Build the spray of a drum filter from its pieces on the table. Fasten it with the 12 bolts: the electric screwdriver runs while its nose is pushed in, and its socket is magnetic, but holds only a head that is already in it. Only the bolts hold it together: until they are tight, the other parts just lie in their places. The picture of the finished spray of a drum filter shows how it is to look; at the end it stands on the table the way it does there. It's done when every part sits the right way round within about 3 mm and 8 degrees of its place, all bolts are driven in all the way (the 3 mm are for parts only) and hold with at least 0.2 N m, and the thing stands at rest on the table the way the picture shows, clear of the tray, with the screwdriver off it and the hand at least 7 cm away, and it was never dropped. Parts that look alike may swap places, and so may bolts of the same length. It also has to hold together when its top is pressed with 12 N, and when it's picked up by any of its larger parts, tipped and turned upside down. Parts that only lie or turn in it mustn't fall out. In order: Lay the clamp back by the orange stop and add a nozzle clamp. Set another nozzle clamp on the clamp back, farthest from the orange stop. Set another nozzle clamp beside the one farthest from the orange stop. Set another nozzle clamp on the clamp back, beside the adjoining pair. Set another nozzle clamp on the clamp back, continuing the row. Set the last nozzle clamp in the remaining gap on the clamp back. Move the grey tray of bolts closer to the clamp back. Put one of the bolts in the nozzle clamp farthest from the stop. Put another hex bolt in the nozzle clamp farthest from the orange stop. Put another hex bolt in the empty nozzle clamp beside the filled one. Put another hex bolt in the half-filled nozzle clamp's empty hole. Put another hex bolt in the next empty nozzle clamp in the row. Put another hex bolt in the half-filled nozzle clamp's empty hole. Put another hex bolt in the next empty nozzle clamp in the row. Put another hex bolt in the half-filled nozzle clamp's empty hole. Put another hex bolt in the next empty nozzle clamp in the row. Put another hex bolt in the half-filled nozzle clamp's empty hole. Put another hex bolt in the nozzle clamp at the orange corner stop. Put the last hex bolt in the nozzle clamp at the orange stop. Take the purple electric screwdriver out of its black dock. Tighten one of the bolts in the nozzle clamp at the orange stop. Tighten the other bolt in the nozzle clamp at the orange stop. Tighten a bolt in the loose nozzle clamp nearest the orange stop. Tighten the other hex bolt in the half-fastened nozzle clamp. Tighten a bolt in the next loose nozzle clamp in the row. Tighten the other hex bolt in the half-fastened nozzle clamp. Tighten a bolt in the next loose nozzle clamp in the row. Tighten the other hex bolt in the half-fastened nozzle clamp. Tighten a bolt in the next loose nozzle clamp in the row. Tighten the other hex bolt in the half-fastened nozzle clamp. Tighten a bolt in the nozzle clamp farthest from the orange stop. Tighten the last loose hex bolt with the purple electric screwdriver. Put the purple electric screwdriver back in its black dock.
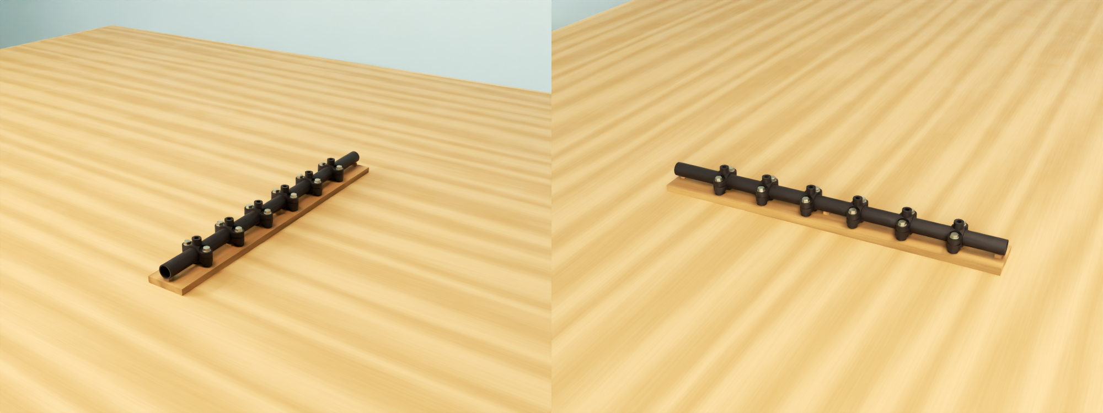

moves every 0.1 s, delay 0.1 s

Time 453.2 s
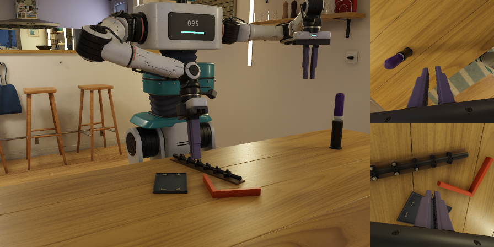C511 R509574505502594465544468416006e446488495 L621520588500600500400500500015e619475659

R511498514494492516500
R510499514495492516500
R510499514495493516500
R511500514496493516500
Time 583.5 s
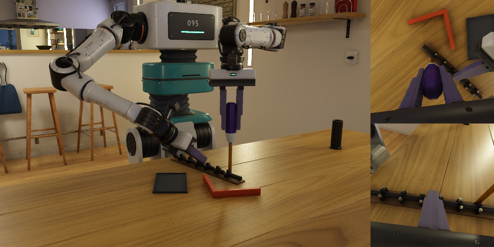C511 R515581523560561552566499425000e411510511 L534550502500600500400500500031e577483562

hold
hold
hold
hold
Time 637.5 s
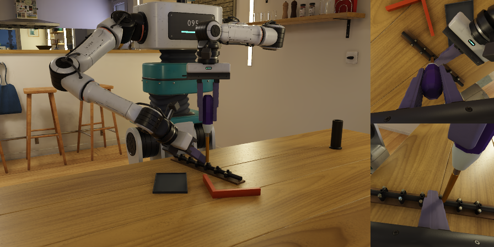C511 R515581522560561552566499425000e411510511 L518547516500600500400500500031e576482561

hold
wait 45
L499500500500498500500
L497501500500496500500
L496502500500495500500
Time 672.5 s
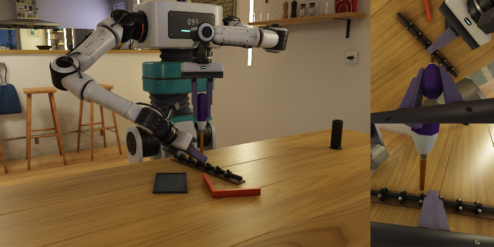C511 R515581522560561552566499425000e411510511 L514547529500600500400500491031e579484563

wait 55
L500499499
L500499498
L499500497
L499501496
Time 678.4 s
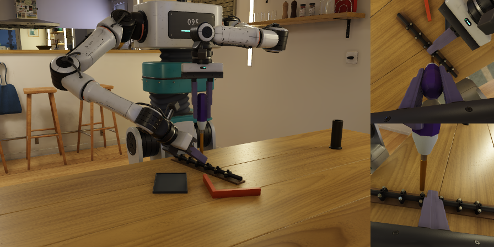C511 R515581522560561552566499425000e411510511 L514547528500600500400500491031e579484563

L499501496
L499501498
L500502499
L500502499
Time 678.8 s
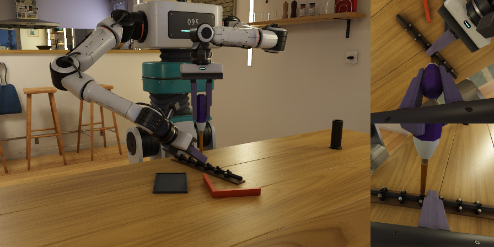C511 R515581522560561552566499425000e411510511 L514548527500600500400500492031e578484563

L500502499
L500503499
L501504499
L501505499
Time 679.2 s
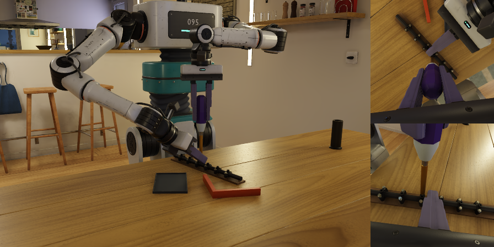C511 R515581522560561552566499425000e411510511 L513549527500600500400500492031e578484563

L501505500
L500505500
hold
hold
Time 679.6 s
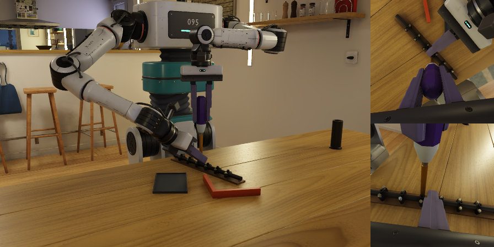C511 R515581522560561552566499425000e411510511 L513549527500600500400500491031e578485563

hold
hold
hold
hold
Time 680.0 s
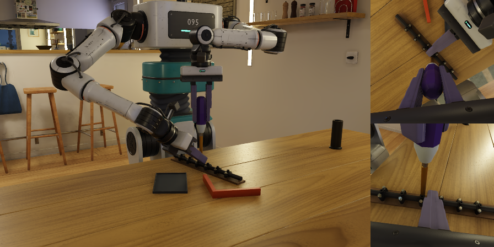C511 R515581522560561552566499425000e411510511 L513549527500600500400500491031e578485563

hold
hold
hold
hold
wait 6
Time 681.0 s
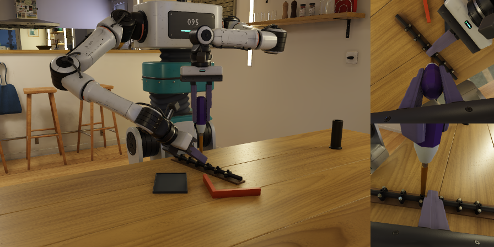C511 R515581522560561552566499425000e411510511 L513549527500600500400500491031e578485563

hold
hold
hold
hold
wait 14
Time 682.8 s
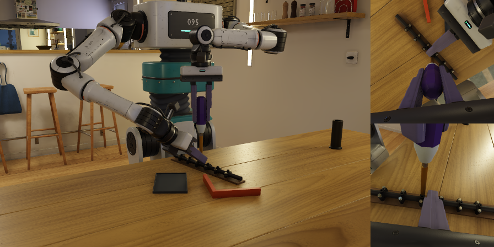C511 R515581522560561552566499425000e411510511 L513549527500600500400500491031e578485563

hold
hold
hold
hold
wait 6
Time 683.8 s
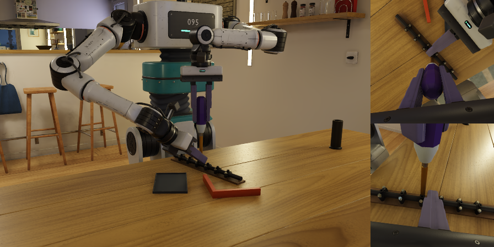C511 R515581522560561552566499425000e411510511 L513549527500600500400500491031e578485563

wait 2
L501504500
hold
L501505500
hold
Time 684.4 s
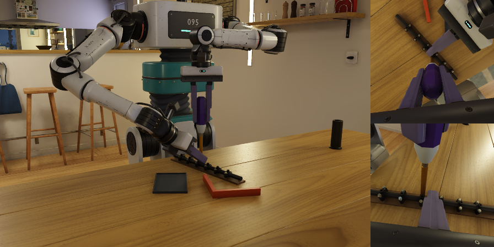C511 R515581522560561552566499425000e411510511 L514550527500600500400500492031e578485563

hold
hold
hold
L500505499
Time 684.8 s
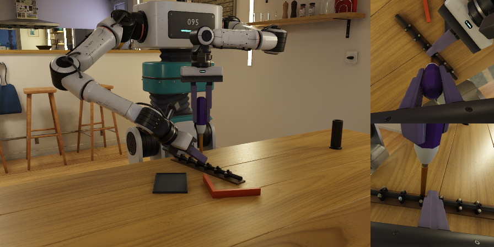C511 R515581522560561552566499425000e411510511 L514550527500600500400500492031e578485563

hold
hold
hold
hold
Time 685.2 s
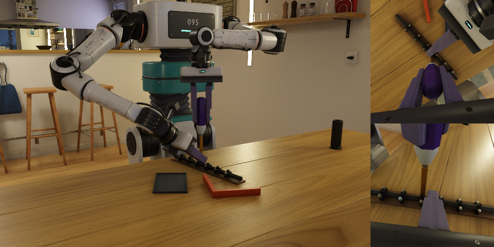C511 R515581522560561552566499425000e411510511 L513550527500600500400500491031e578485563

hold
L501504500
hold
hold
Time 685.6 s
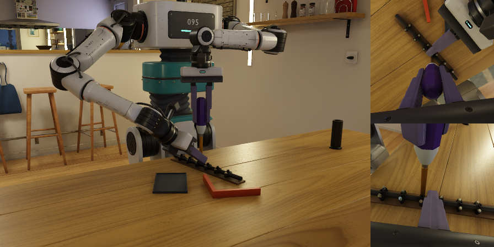C511 R515581522560561552566499425000e411510511 L514550527500600500400500492031e578485563

L500505500
hold
hold
hold
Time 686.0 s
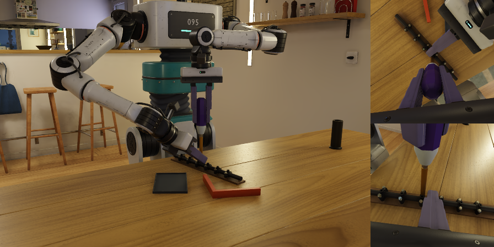C511 R515581522560561552566499425000e411510511 L513550527500600500400500491031e578485563

hold
hold
hold
hold
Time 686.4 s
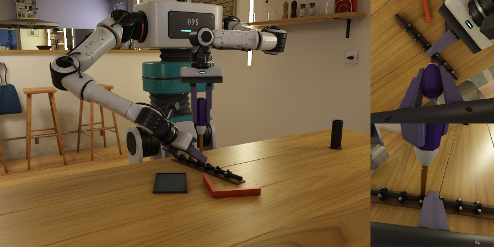C511 R515581522560561552566499425000e411510511 L513550527500600500400500491031e578485563

hold
L501505500
hold
hold
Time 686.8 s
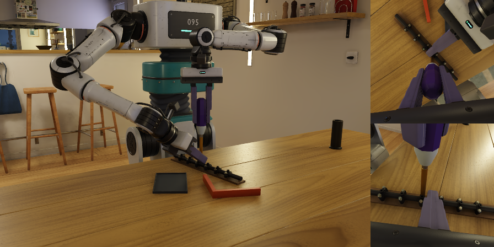C511 R515581522560561552566499425000e411510511 L514551527500600500400500491031e578485563

hold
hold
L500504500
hold
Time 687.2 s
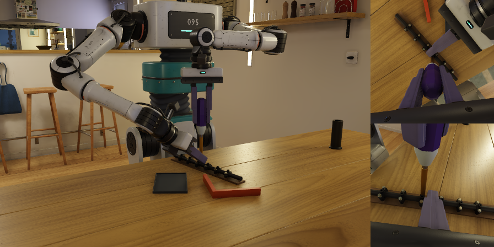C511 R515581522560561552566499425000e411510511 L514551527500600500400500491032e578486563

hold
hold
hold
hold
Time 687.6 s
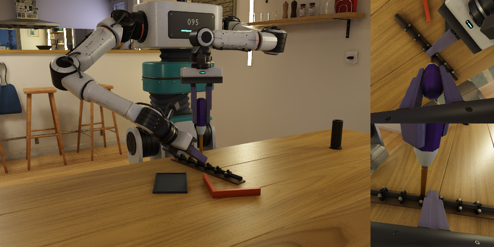C511 R515581522560561552566499425000e411510511 L514551527500600500400500491032e578485563

hold
hold
hold
hold
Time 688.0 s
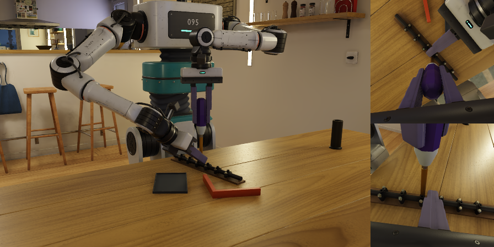C511 R515581522560561552566499425000e411510511 L514551527500600500400500491032e578485563

hold
hold
hold
hold
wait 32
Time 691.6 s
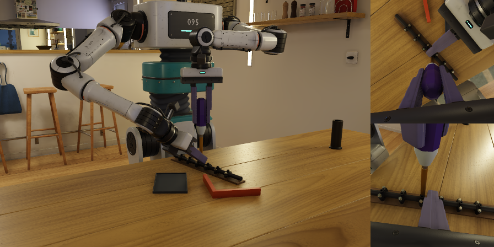C511 R515581522560561552566499425000e411510511 L514551527500600500400500491032e578485563

hold
L500501499
L500497499
L498492498
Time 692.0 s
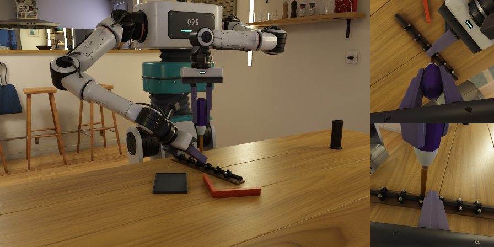C511 R515581522560561552566499425000e411510511 L513550527500600500400500491032e578485563

L495487497
L492488496
L492497495
L496502497
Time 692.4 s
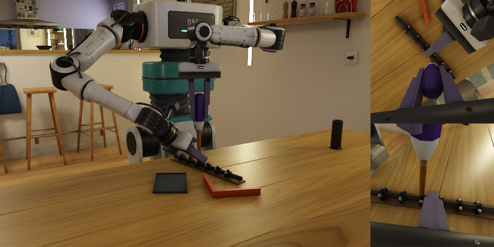C511 R515581522560561552566499425000e411510511 L511546525500600500400500491032e575483561

L498501499
hold
hold
hold
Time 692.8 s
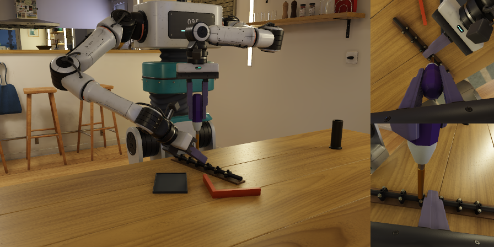C511 R515581522560561552566499425000e411510511 L510547525500600500400500491032e574483561

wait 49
L500500499
L499500497
L498501496
L498502497
L499503498
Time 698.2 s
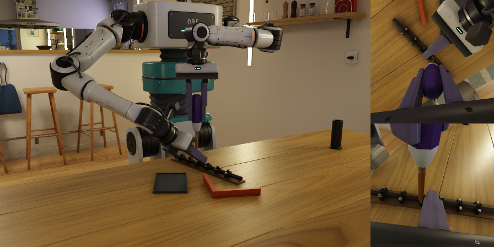C511 R515581522560561552566499425000e411510511 L510548524500600500400500491032e573484561

L500504498
L501504499
L501506499
L501506499
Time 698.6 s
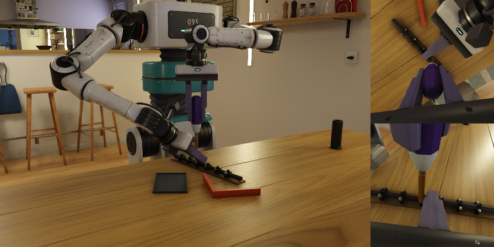C511 R515581522560561552566499425000e411510511 L509549524500600500400500491032e573484561

L501505499
L501505499
L500505500
L500505500
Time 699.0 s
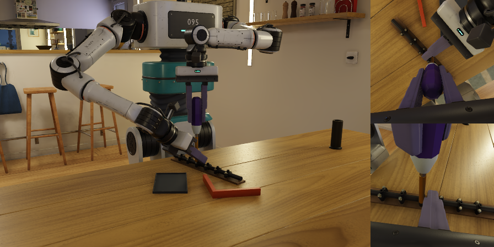C511 R515581522560561552566499425000e411510511 L510549524500600500400500491032e573484561

hold
hold
hold
hold
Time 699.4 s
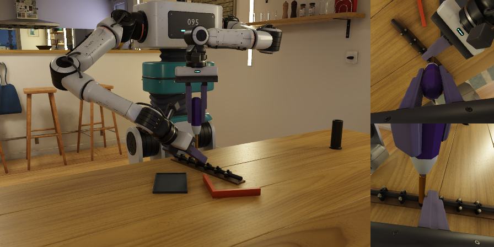C511 R515581522560561552566499425000e411510511 L509550524500600500400500491032e573484561

hold
L501504500
hold
hold
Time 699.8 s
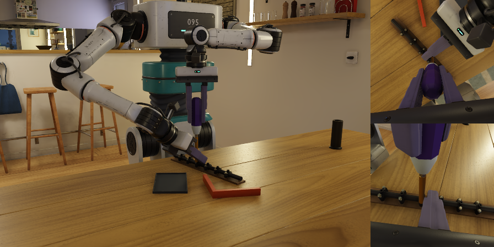C511 R515581522560561552566499425000e411510511 L510550524500600500400500491032e573485561

L501505499
hold
hold
hold
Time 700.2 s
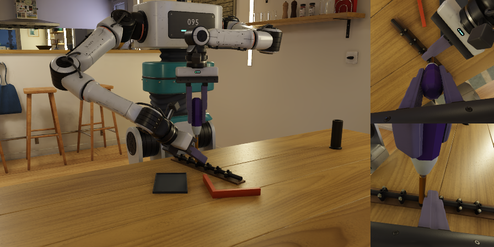C511 R515581522560561552566499425000e411510511 L510550524500600500400500491032e573485561

L500504500
hold
hold
L501505500
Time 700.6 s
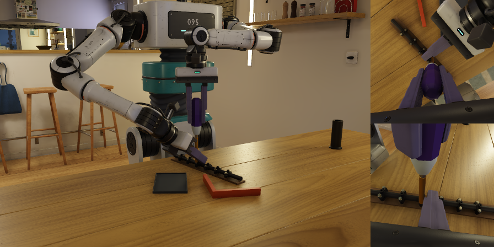C511 R515581522560561552566499425000e411510511 L510550524500600500400500491032e573485561

hold
hold
hold
hold
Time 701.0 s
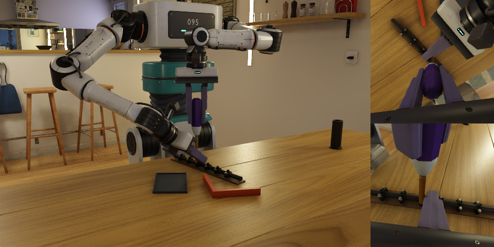C511 R515581522560561552566499425000e411510511 L510550524500600500400500491032e573485561

hold
hold
hold
hold
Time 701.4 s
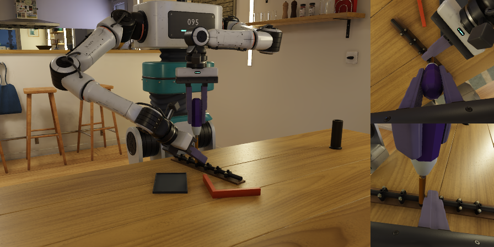C511 R515581522560561552566499425000e411510511 L510550524500600500400500491032e573485561

L500505500
hold
hold
hold
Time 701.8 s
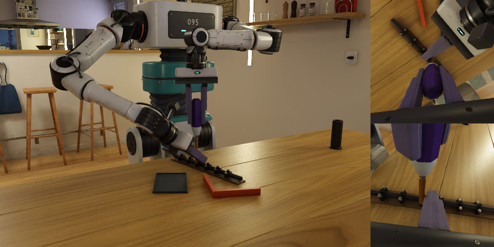C511 R515581522560561552566499425000e411510511 L510550524500600500400500491032e573485561

L501504500
hold
hold
hold
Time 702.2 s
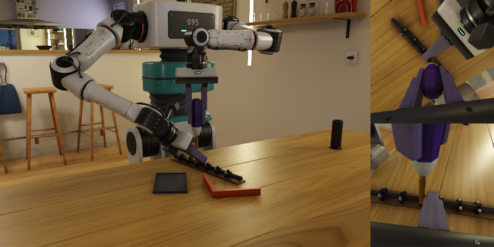C511 R515581522560561552566499425000e411510511 L510551524500600500400500491032e573485561

hold
hold
hold
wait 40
L501502500
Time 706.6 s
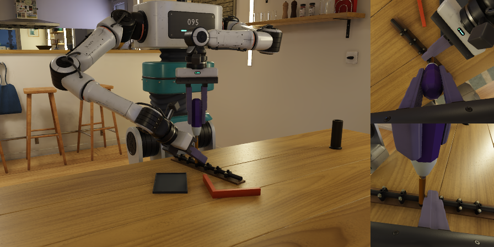C511 R515581522560561552566499425000e411510511 L510550524500600500400500491032e573485561

L501498500
L500493503
L499487510
L498485519
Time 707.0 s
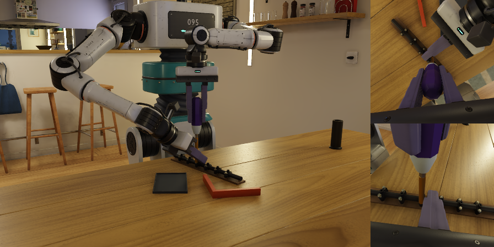C511 R515581522560561552566499425000e411510511 L509546527500600499400500491032e574484561

L498492524
L497499523501500500500
L497503517
L498503510
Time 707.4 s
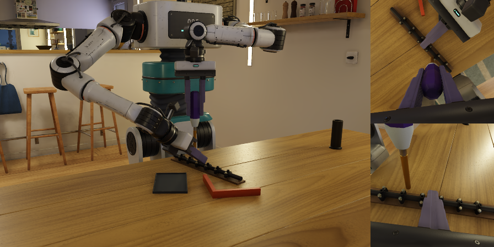C511 R515581522560561552566499425000e411510511 L508546535500600500400500491032e577484562

L499502504
L500501500
hold
hold
